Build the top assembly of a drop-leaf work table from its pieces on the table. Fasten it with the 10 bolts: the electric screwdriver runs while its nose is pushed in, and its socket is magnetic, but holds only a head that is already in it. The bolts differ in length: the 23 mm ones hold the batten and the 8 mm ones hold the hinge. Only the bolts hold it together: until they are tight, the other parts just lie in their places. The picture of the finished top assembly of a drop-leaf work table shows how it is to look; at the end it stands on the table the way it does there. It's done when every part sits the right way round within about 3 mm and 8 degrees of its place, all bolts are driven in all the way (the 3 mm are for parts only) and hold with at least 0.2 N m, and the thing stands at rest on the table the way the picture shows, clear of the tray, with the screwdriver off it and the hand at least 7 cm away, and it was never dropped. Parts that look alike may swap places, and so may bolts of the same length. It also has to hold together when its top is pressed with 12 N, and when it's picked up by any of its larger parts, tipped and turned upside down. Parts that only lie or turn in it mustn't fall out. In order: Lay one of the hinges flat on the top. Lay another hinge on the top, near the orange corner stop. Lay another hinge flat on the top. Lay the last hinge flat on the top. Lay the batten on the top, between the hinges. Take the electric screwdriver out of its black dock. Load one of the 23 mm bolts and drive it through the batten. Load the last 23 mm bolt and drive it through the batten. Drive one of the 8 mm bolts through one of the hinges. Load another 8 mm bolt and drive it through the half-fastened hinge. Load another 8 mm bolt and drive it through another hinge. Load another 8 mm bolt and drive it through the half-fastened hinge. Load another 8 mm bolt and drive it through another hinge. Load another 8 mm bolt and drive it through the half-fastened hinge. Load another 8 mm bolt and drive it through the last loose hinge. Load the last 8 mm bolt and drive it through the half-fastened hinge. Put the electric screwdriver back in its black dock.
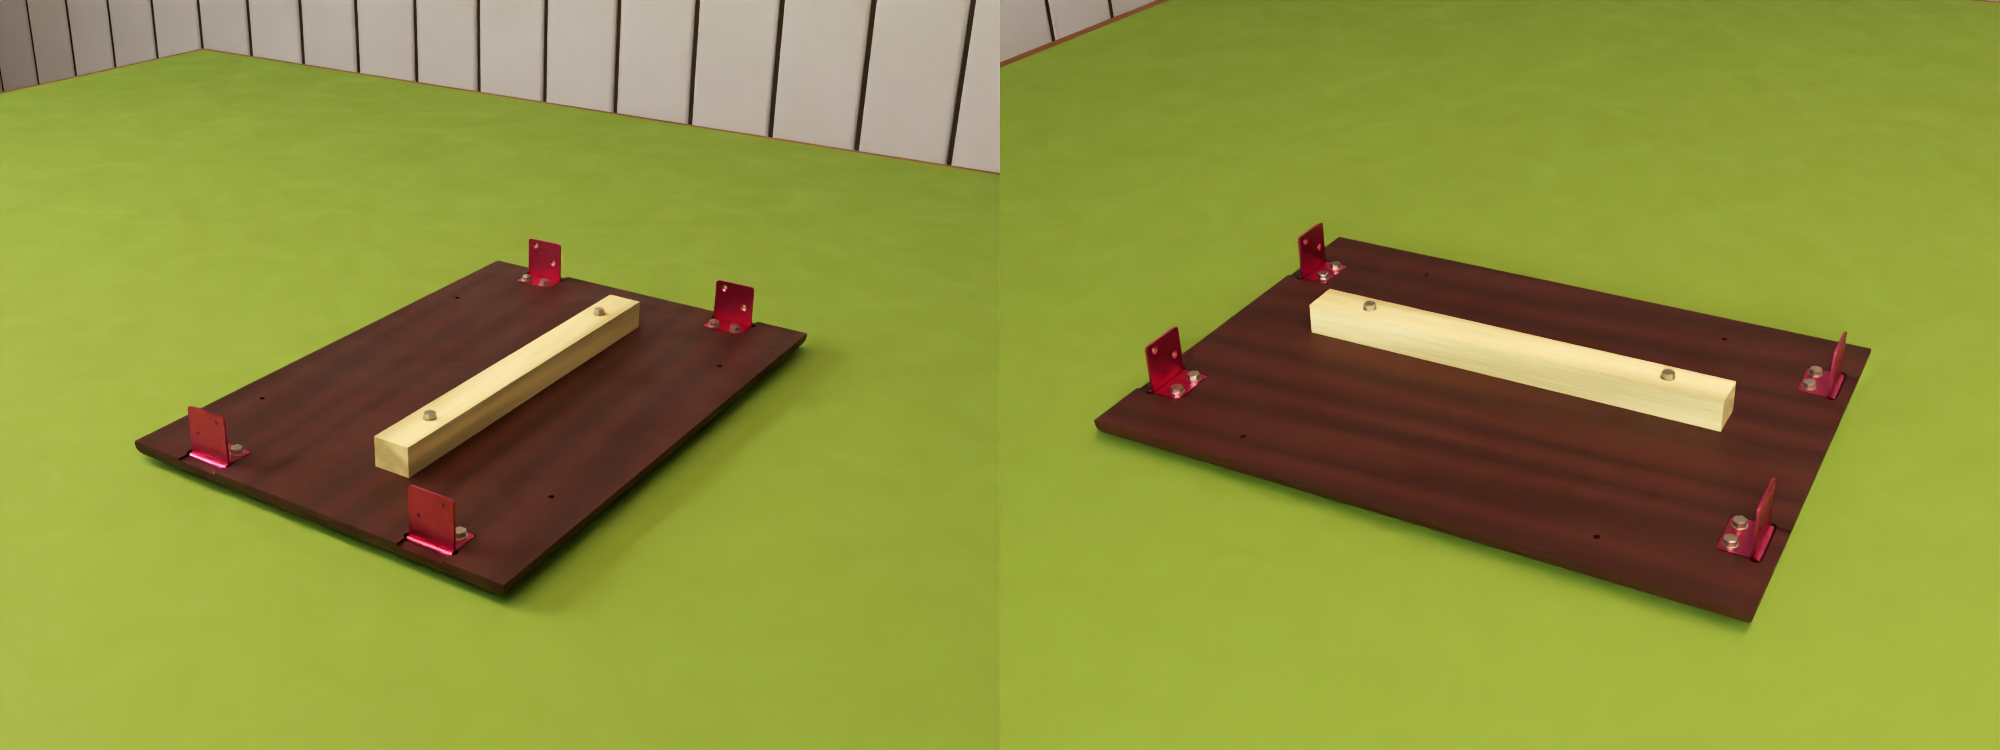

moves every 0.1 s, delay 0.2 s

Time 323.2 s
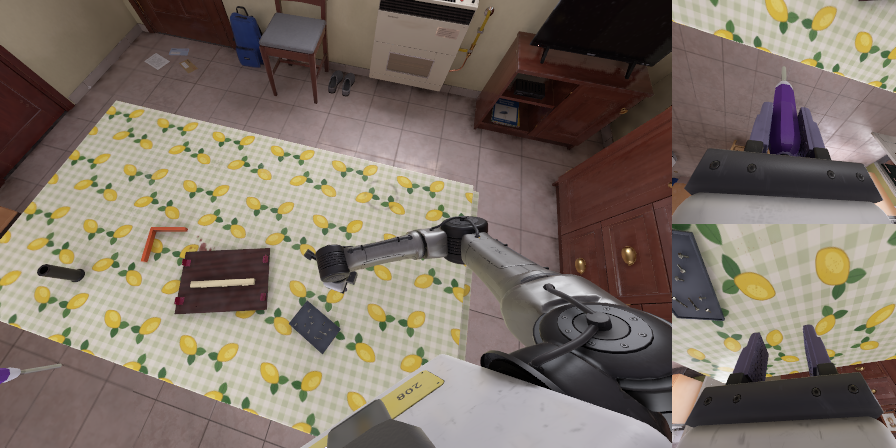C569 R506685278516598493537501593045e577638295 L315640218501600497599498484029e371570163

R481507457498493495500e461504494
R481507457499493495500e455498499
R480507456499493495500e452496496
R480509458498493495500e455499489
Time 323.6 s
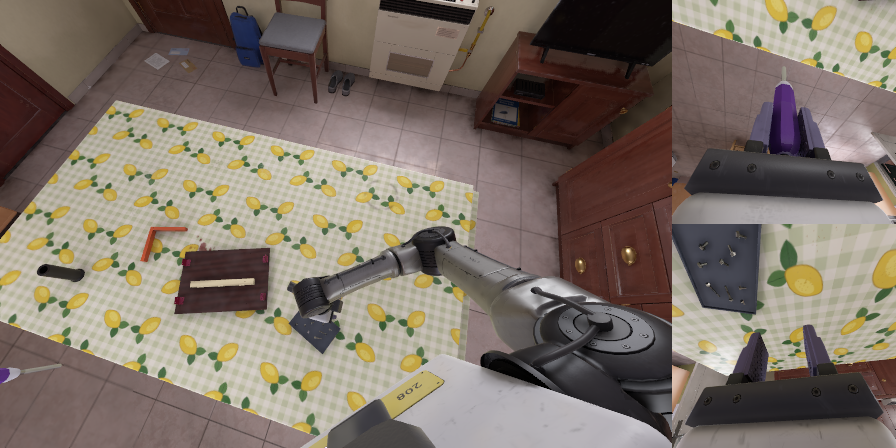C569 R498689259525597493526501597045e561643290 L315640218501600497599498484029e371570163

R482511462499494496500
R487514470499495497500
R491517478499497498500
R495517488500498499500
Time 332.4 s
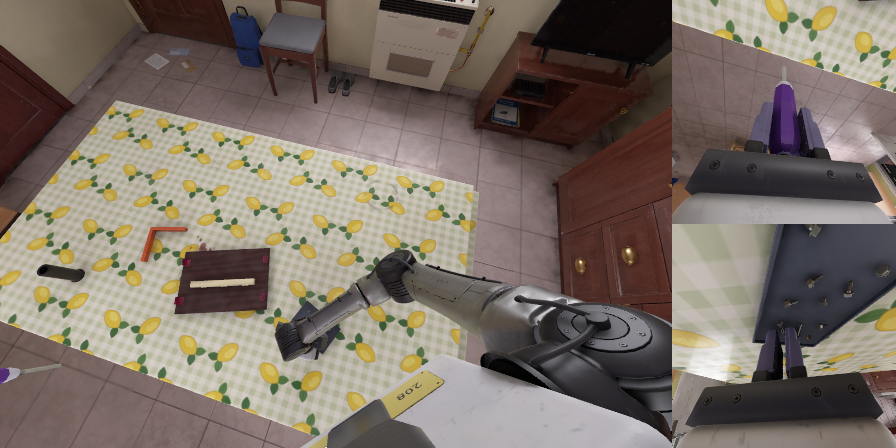C569 R491712235534594493520500598008e541649273 L316642218501600497599498483029e372572163

hold
R500501501
R500502500
R500502500
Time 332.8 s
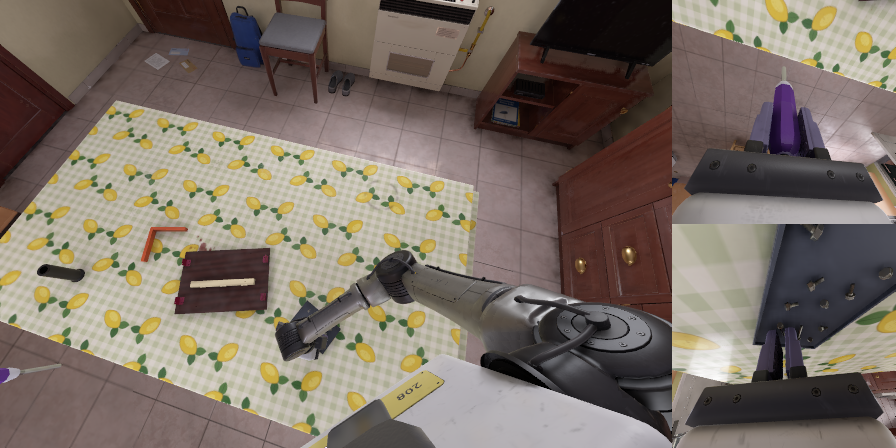C569 R491712235534594493520500598008e541649273 L316642218501600497599498483029e372572163

hold
R499501500
hold
R499501500500500500492
hold
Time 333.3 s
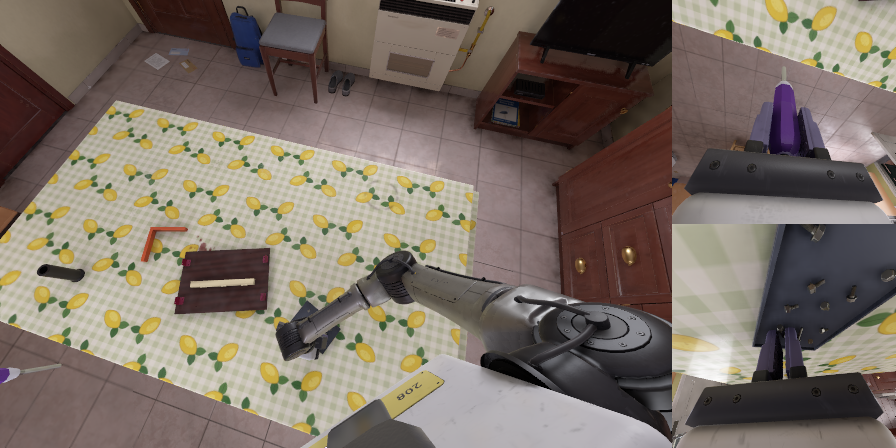C569 R491713235534594493520500598008e541649273 L316642218501600497599498483029e372572163

hold
hold
hold
hold
hold
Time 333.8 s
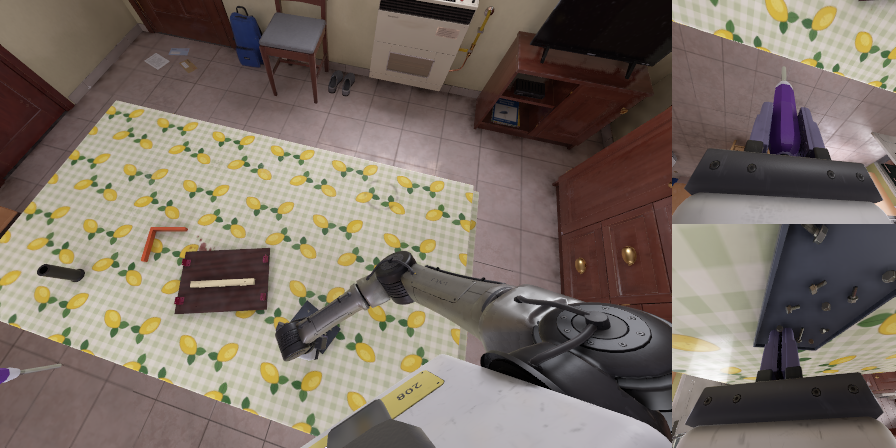C569 R491713235534594493520500598002e541649273 L316642218501600497599498483029e372572163

hold
hold
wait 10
R500499501 L503499502
R501496501 L508499505500499500500
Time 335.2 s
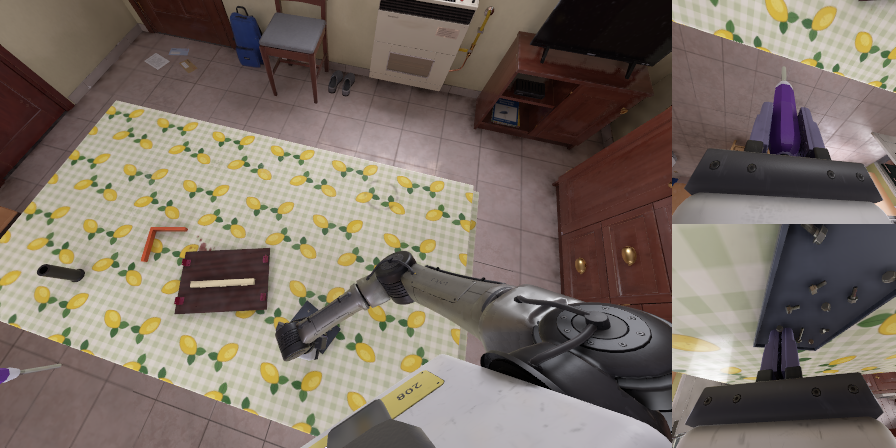C569 R491713235534594493520500598002e541649273 L316642218501600497599498483029e372572163

R500490502500500501500e501496507 L517499510500498500500
R498485503500501502500 L527499515500497500500
R494483506501502505500 L535499520500496500500
R489484512502503510500 L541500524500495499500
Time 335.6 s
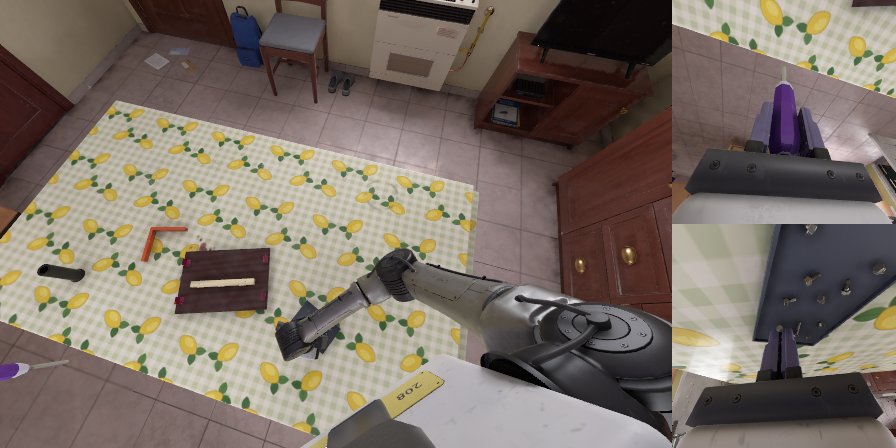C569 R489709237532594493519500598002e540647276 L320640221501600497599499486029e371570162

R483487519503505516500 L544500525500495499500
R477492525505507521500 L544498526500495500500
R473494529507508525500 L544497526500495500500
R471494532508508526500 L544497527500495499500
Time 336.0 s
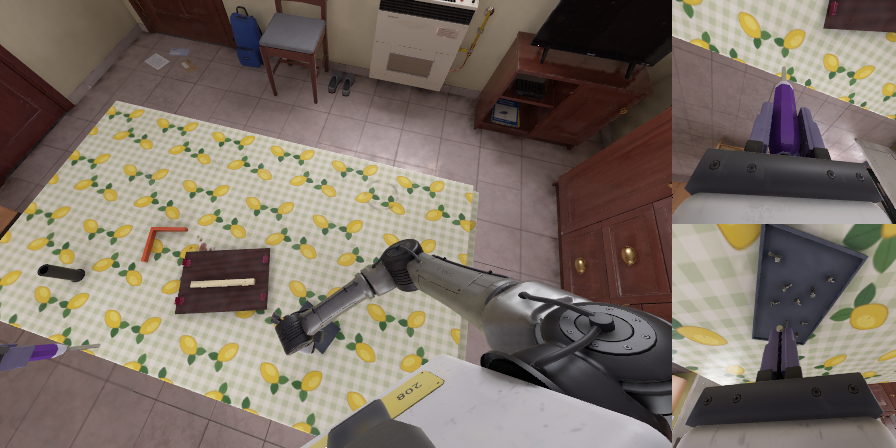C569 R484703243514599495525501597002e543645281 L338641232501600497600499493029e371570161

R471493534508508526500e516496513 L546497528500495499500e497499515
R471492534509509526500 L546497526501495500500
R472491533511509526500 L545497525501495500500
R473491531512508526500 L545499524500495499500
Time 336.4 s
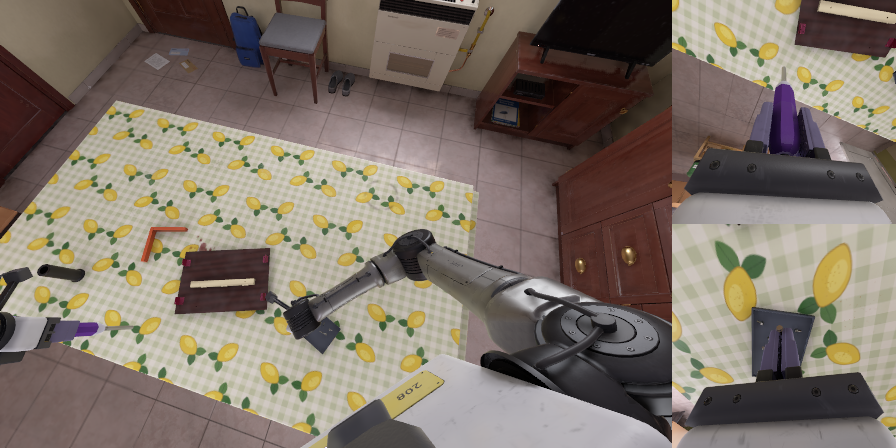C569 R473701256476597507537502593002e550644287 L358639243502600497600499501029e370571165

R474490532512508526500e511503498 L544499525500495499500
R475490534513508525500 L544499526500495500500
R475490533514509524500 L545499527500495500500e499502534
R476491532514509523500e500507487 L546499527500495499500
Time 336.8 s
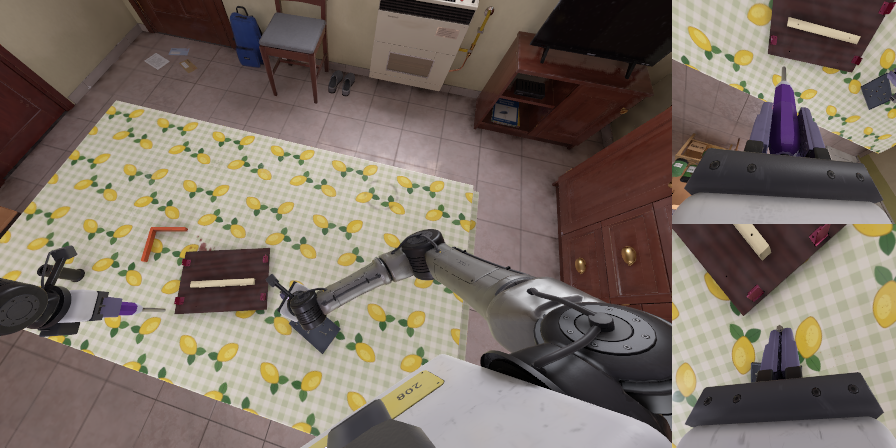C569 R461697270444578528548503588002e555644288 L378639254502600498600498509029e369572174

R476491531513507520500 L546498527500495499500
R478492530510505515500 L545499527500496500500
R483494525507504510500 L545500525500496500500
R488496517503502505500 L544499525500495500500
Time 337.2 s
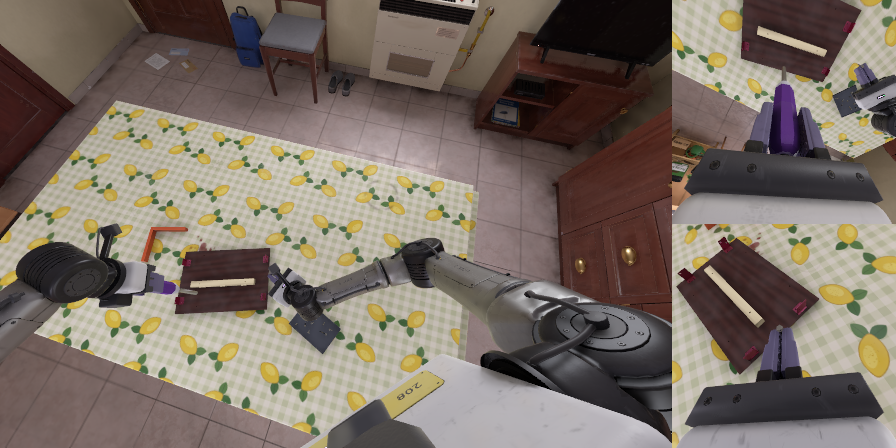C569 R451694284428550548556503582002e555647283 L399639267503600498599498517029e369573191

R493498509501501502500 L544499525500496500500
R497499504 L546500524500497500500
L545501520
L541502515e515505534
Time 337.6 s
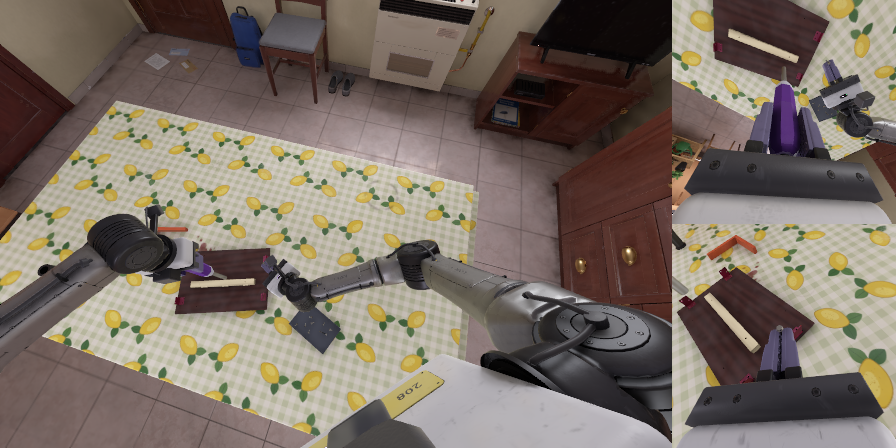C569 R446693290426542552559504581002e552647282 L418639278502600498597498523029e373576209

Re499498503 L532503509
L520502503
L510501500
hold
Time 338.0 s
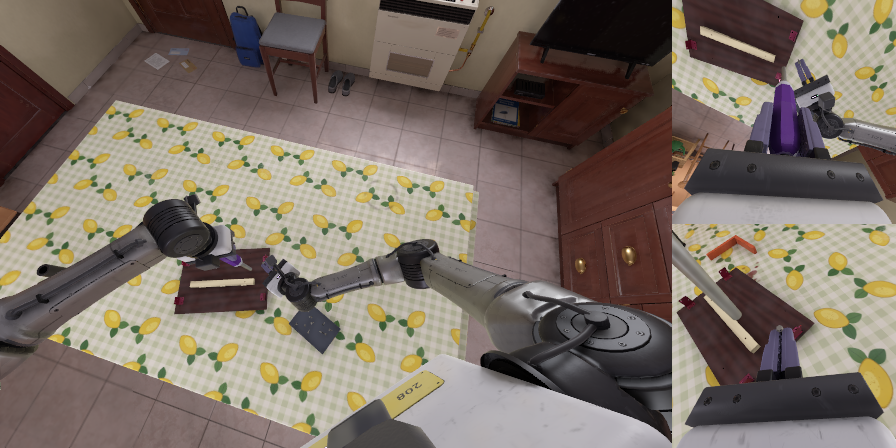C569 R449694289426542553559504580002e554648281 L437642283502600497597498523029e381580224

hold
hold
hold
hold
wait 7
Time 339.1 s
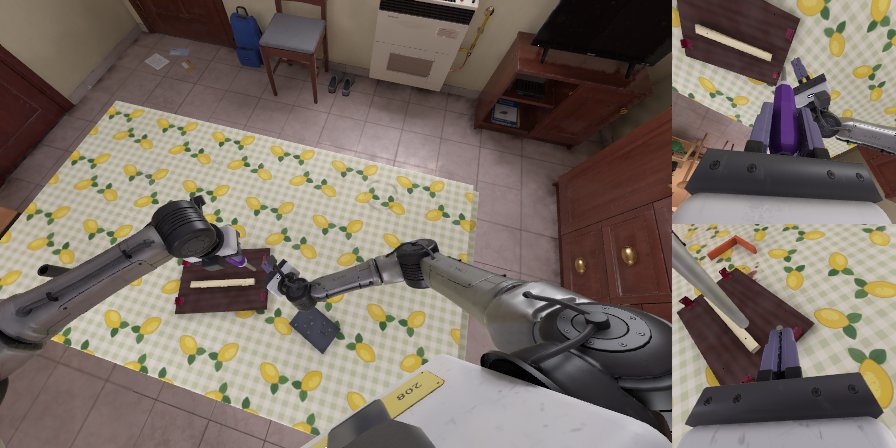C569 R446693290426542552559504581002e552647283 L436641283503600498597498524029e381580225

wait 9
L500499501
L501500503500502500500
L502500505500505500500
L503501508500508500500
L503501511500509500500
R500500501 L503501510500508500500
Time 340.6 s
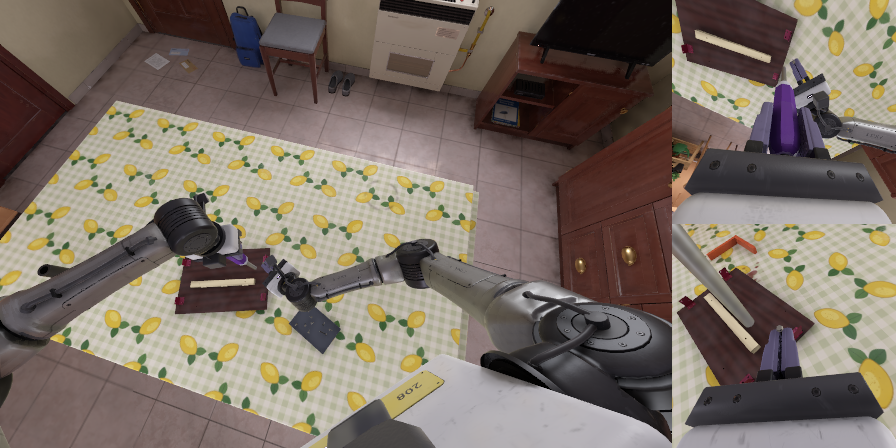C569 R446693290426542552559504581002e552647283 L436641285502600497598498519029e381580226

L502500507501506500500
R500500500 L502500503501504500500
hold
hold
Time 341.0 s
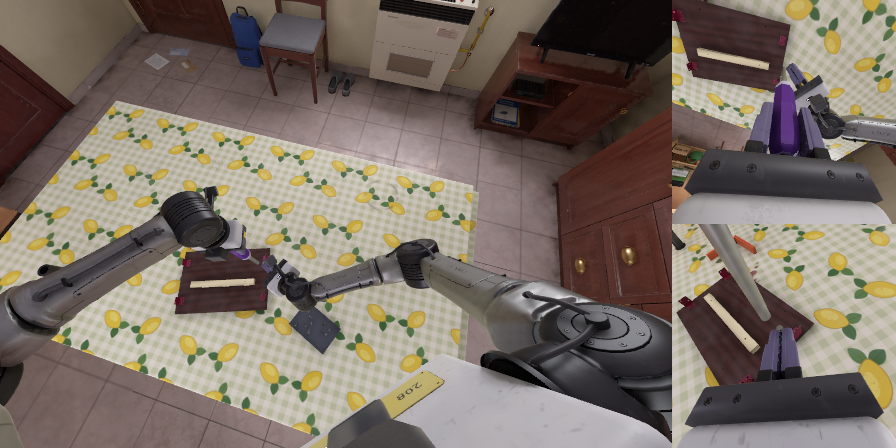C569 R447693290426542552559504581002e552647283 L437642288502600498600498508029e383580230

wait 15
L501499501
L503499501
L505500501
L506501501
L505501501
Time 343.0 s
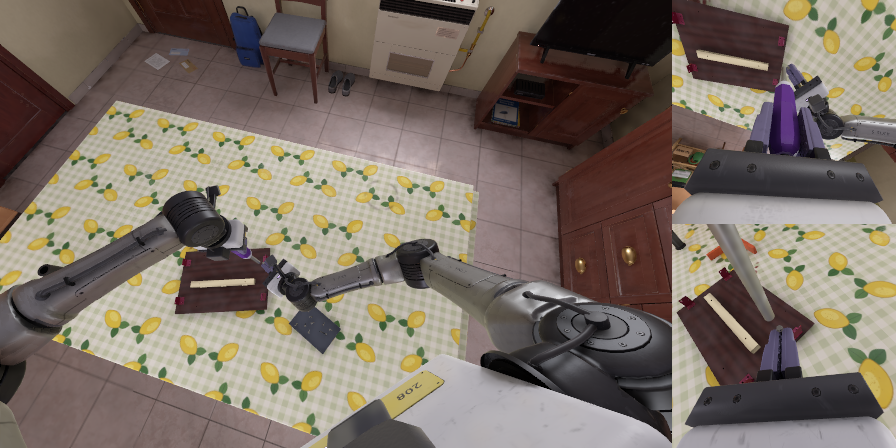C569 R447693290426542552559504581002e552647283 L438642289502600498600498507029e384580230

L504501500
L502501500
R500499500 L501501500
L500501500
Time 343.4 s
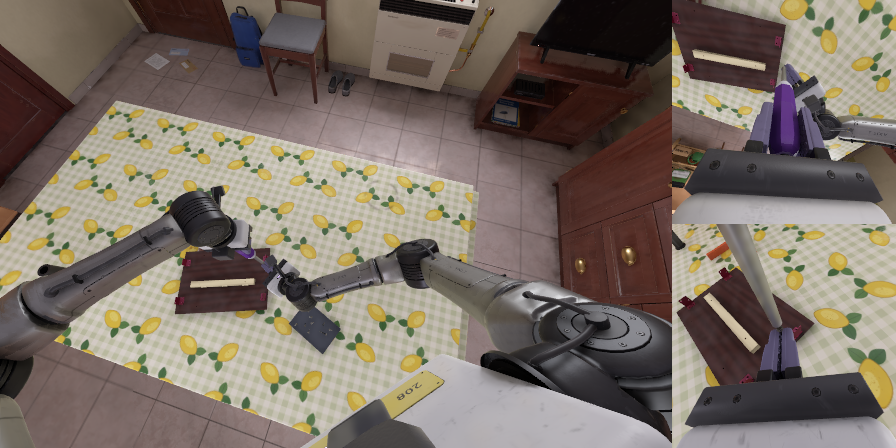C569 R447693290426542552559504581002e552647283 L441643289502600498600498507029e385581232

hold
L500500500
L500501500
L500502500
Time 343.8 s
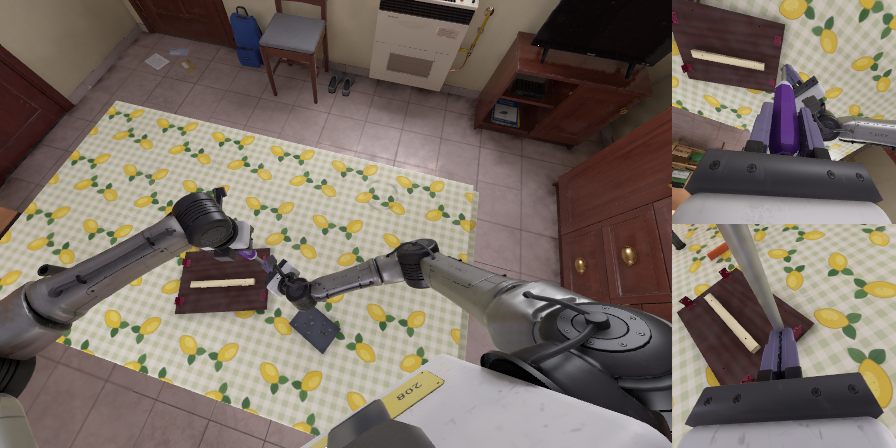C569 R447693290426542552559504581002e552647283 L441644289502600498600498507029e385581232

hold
L500502500
hold
hold
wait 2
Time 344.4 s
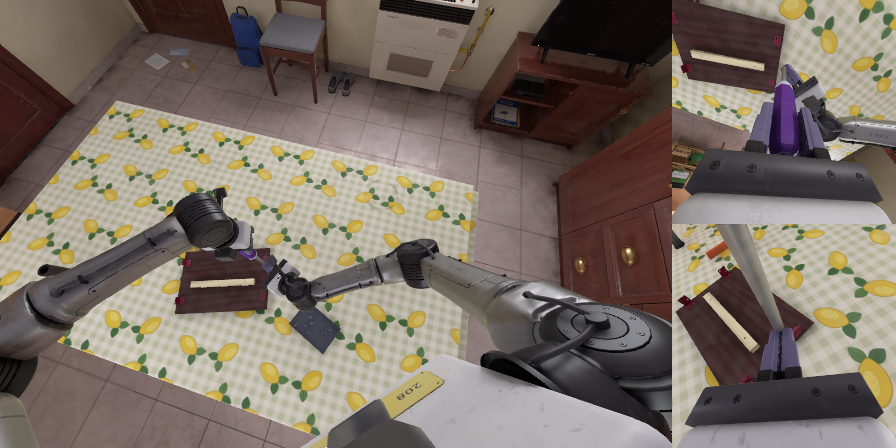C569 R447693290426543552559504581002e552647283 L441644289502600498600498507029e385582232

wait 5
R500499500
hold
hold
hold
L500501500
L500500500
L500498500
L500497500
L500497501
hold
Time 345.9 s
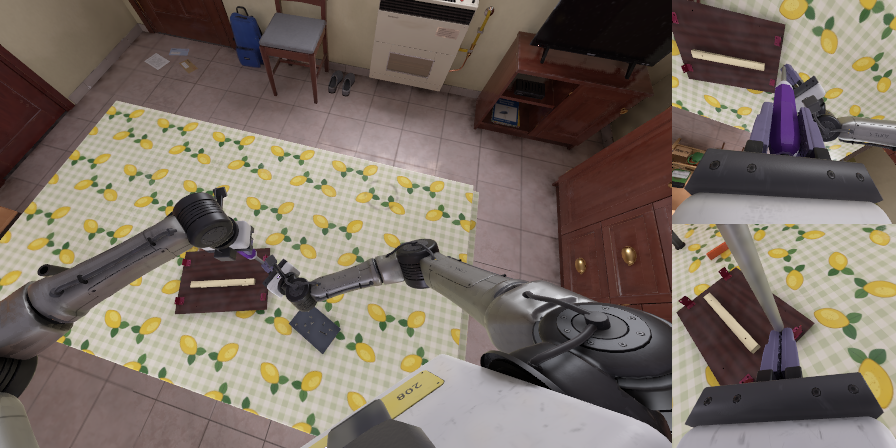C569 R446693290426542552559504581002e552647283 L441644289502600498600498507029e385582232

L500499501
L500501501
L500502500
L500502500
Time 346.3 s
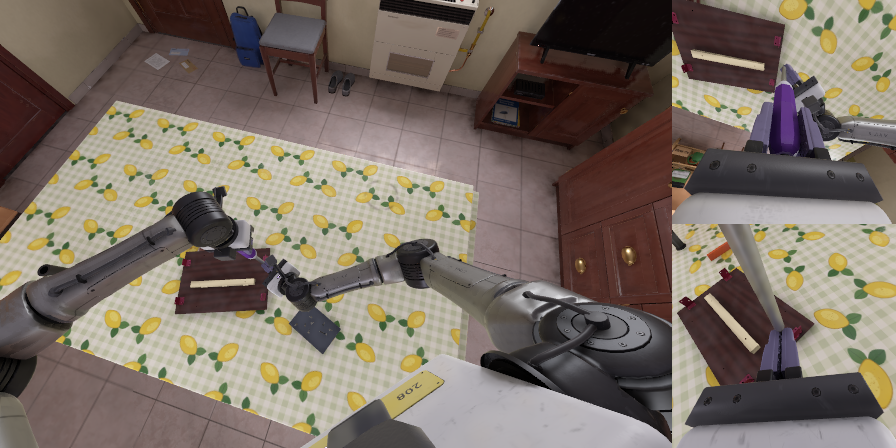C569 R447693290426542552559504581002e552647283 L441644289502600498600498507029e385581232

L500502500
L500502500
hold
hold
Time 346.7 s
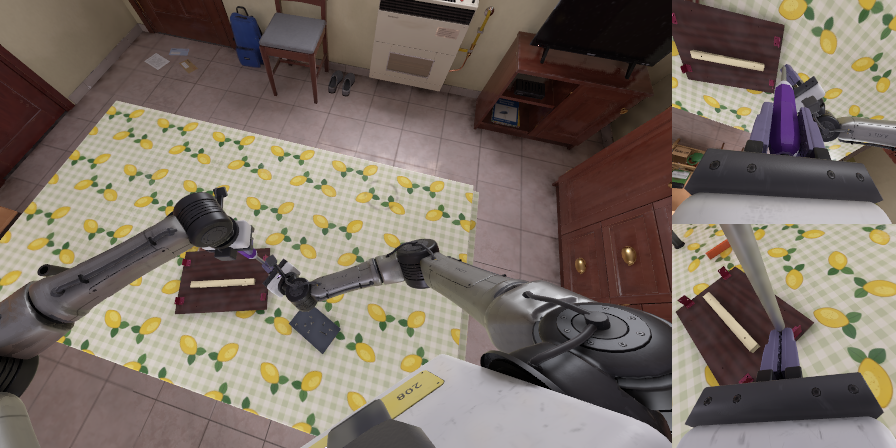C569 R447693290426543552559504581002e552647283 L441645289502600498600498507029e385582232

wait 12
L500500500
L500499500
L500498500
L500498500
L500498500
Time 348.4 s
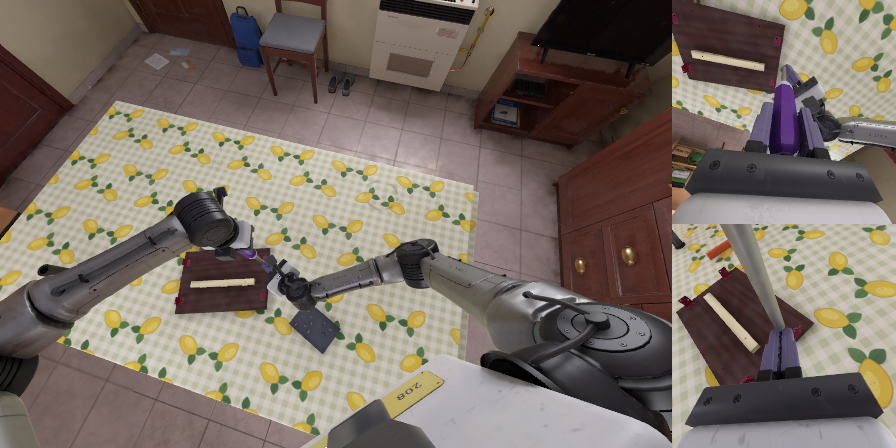C569 R447693290426543552559504581002e552647283 L441644289502600498600498507029e385582232

hold
L500500500
hold
L500501499
L500501500
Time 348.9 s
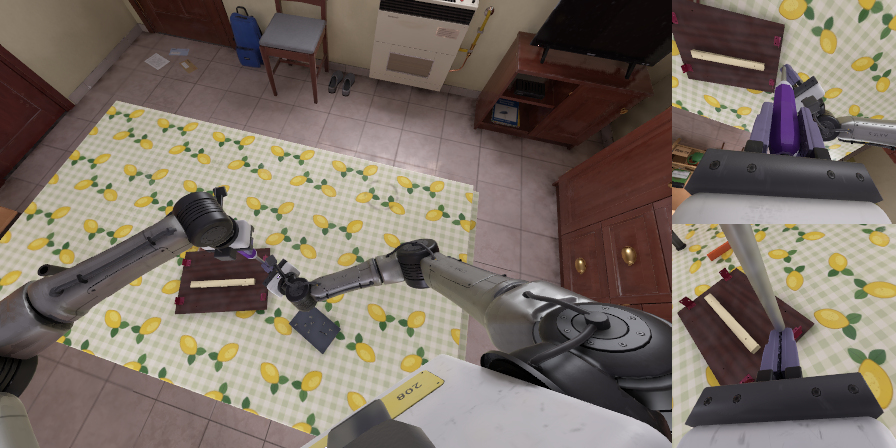C569 R447693290426542552559504581002e552647283 L441644289502600498600498507029e385582232

L500501500
L500501500
hold
L499501500
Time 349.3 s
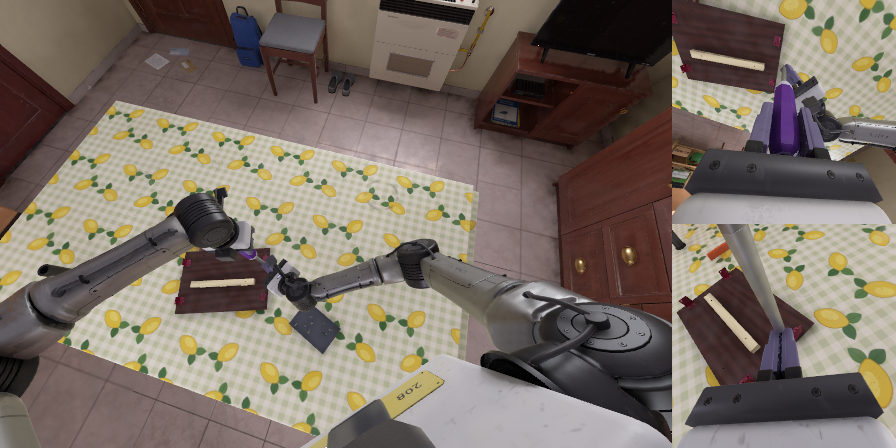C569 R447693290426542552559504581002e552647283 L441645289502600498600498507029e385582232

hold
hold
hold
hold
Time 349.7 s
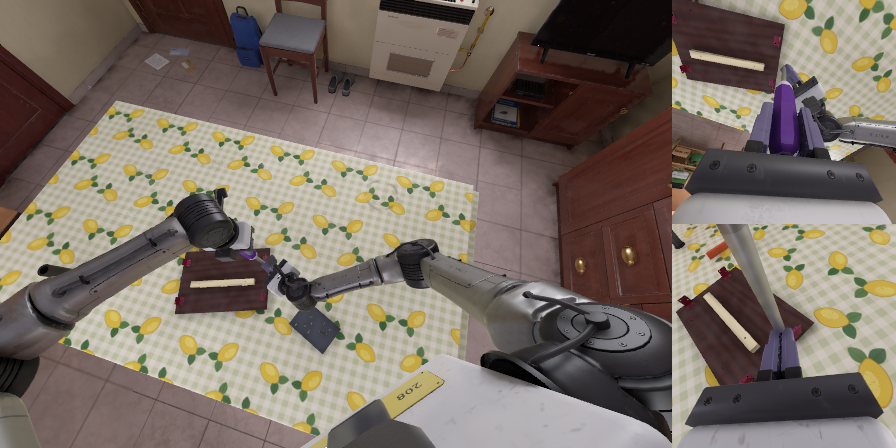C569 R447693290426543552559504581002e552647283 L441645289502600498600498507029e385582232

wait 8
R500499500500500501514
R500499500500500501512
hold
hold
R501501500
R503502498 L499498500
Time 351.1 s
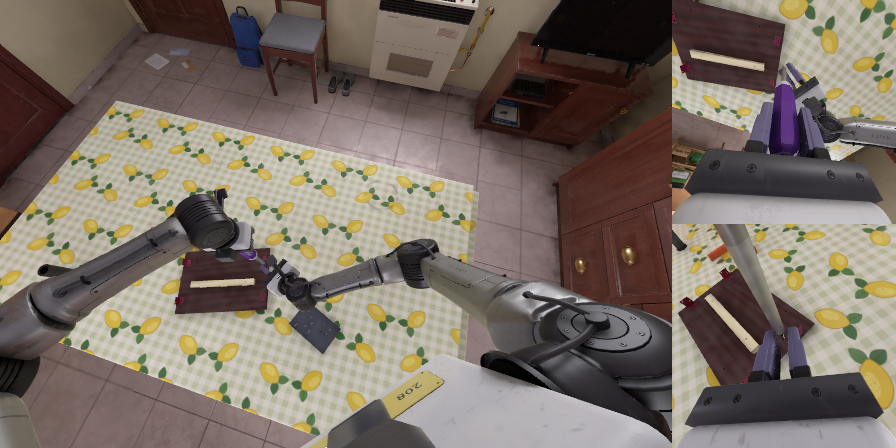C569 R446693290425542552559504581014e552647283 L441645289502600498600498507029e385582232

R506502495 L498497499
R510503491500498499500 L490499495
R514504488499495497500 L481503490
R514505485498489495500 L470509484e485498474
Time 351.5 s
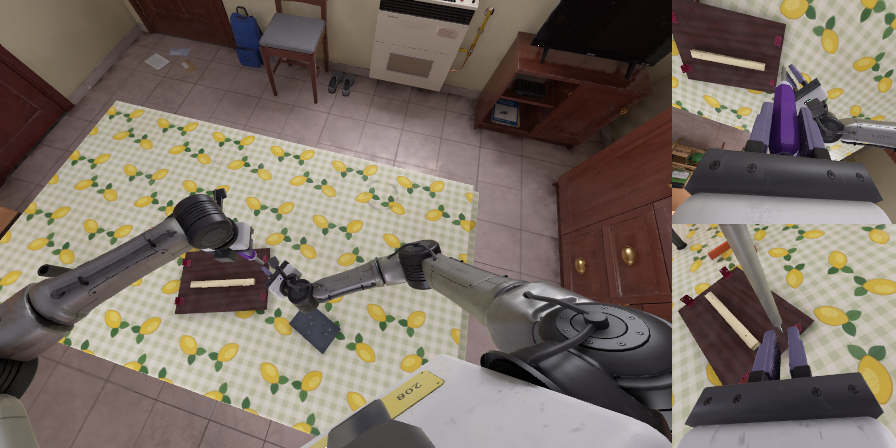C569 R448693288425542551558504581014e553647282 L440645288502600498600498507029e385582231

R513505484497483493500 L462515480
R511504485496478491500e508482532 L463519481
R509503484496475490500 L471522485
R509502485497474489500 L483518491
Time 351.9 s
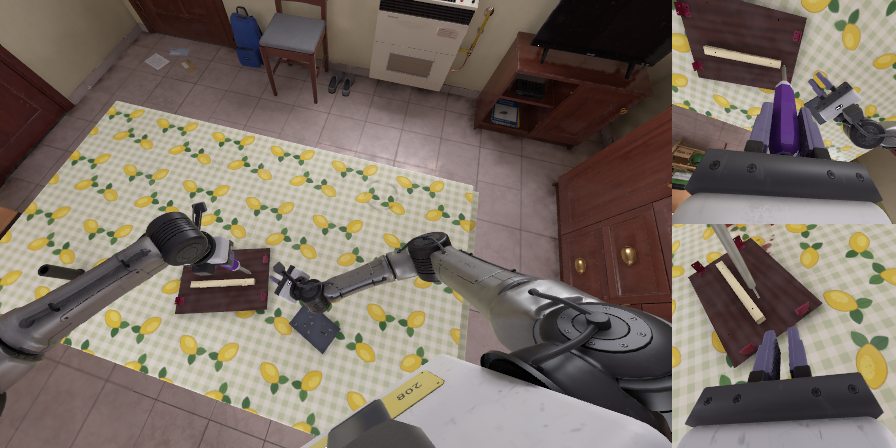C569 R454695282421551534541503591014e559645287 L426651281502600498600498507029e379582220

R510502484498474488500e485464540 L492513495
R511503485499474488500 L497506499
R511503486500474488500
R511502485501473488500e461452530
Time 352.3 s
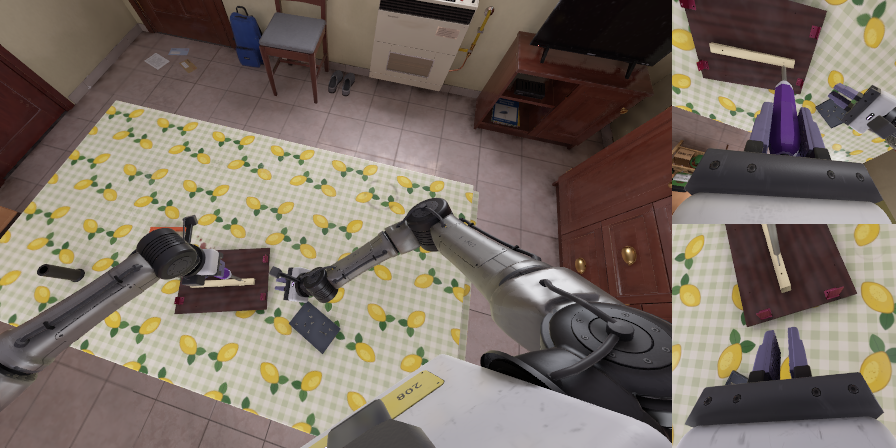C569 R458695276424565502504502600014e557633303 L420658277502600498600498507029e376585213

R511502485502473488500
R511502486503474488500
R512502486505474488500
R512502487506473489500
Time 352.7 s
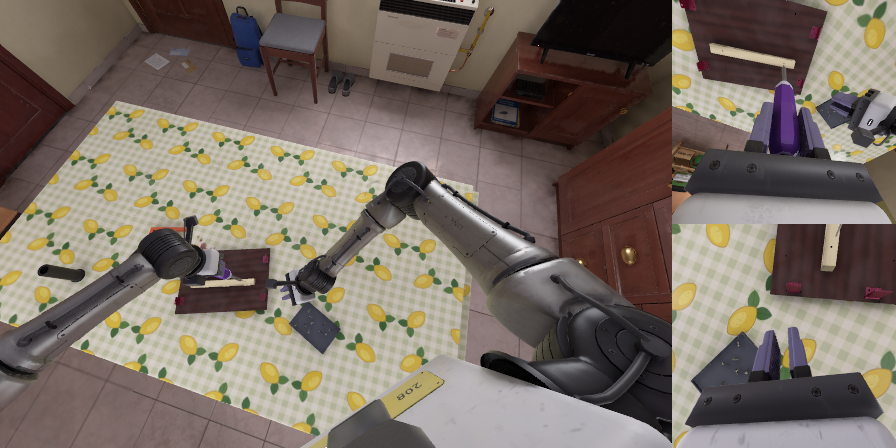C569 R462696270441577476465502594014e542614315 L420658277502600498600498507029e376585213

R511502489507473490500
R511502491508476491500e452467484
R510502491508478492500e472484487
R511502490508478493500e482492490
